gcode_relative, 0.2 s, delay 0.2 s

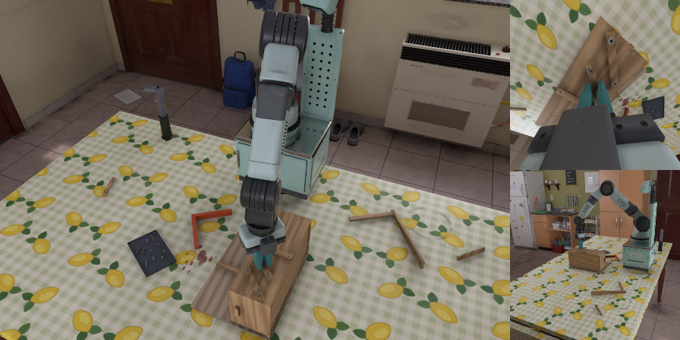R 457 129 939, 0 1 -100, 74 -68 -1, 12. Camera 1009 379 1735, -69 -33 -64, -42 91 -2

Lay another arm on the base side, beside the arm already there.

G91 G1 X0.0 Y-0.1 Z-2.0 A0.0 B0.0 C0.0 S8.3
